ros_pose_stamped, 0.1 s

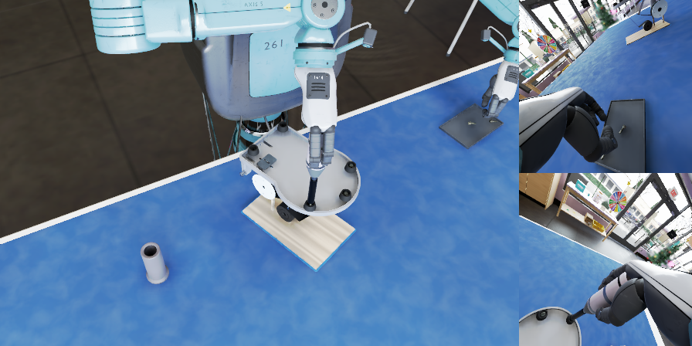R 508 -145 353, 5 1 -100, 86 -51 4, 27, tips 8 28 123, 24 68 125, 6 71 125. L 361 463 52, -11 -14 -98, -78 63 0, 4, tips 17 -33 106, 18 -61 108, 7 -43 74. Base. Camera 963 -477 980, -56 28 -78, 44 90 0
right_pose: {position: {x: 0.5083, y: -0.1452, z: 0.3532}, orientation: {x: 0.867, y: 0.497, z: 0.025, w: 0.010}}
right_gripper: {position: 0.0270}
right_thumb: {thumb_x: 0.0075, thumb_y: 0.0275, thumb_z: 0.1235}
right_index: {index_x: 0.0241, index_y: 0.0685, index_z: 0.1251}
right_middle: {middle_x: 0.0062, middle_y: 0.0705, middle_z: 0.1251}
left_pose: {position: {x: 0.3606, y: 0.4635, z: 0.0515}, orientation: {x: 0.431, y: -0.898, z: 0.038, w: 0.082}}
left_gripper: {position: 0.0039}
left_thumb: {thumb_x: 0.0174, thumb_y: -0.0331, thumb_z: 0.1064}
left_index: {index_x: 0.0179, index_y: -0.0610, index_z: 0.1079}
left_middle: {middle_x: 0.0066, middle_y: -0.0431, middle_z: 0.0740}
base: {forward: 0.0000, left: 0.0000, turn_left: 0.000}

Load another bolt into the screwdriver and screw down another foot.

right_pose: {position: {x: 0.5074, y: -0.1447, z: 0.3502}, orientation: {x: 0.868, y: 0.496, z: 0.026, w: 0.010}}
right_gripper: {position: 0.0121}
right_thumb: {thumb_x: 0.0111, thumb_y: 0.0437, thumb_z: 0.1186}
right_index: {index_x: 0.0233, index_y: 0.0610, index_z: 0.1235}
right_middle: {middle_x: 0.0066, middle_y: 0.0608, middle_z: 0.1213}
left_pose: {position: {x: 0.3604, y: 0.4636, z: 0.0516}, orientation: {x: 0.431, y: -0.898, z: 0.038, w: 0.083}}
left_thumb: {thumb_x: 0.0173, thumb_y: -0.0332, thumb_z: 0.1063}
left_index: {index_x: 0.0178, index_y: -0.0609, index_z: 0.1078}
left_middle: {middle_x: 0.0057, middle_y: -0.0437, middle_z: 0.0735}
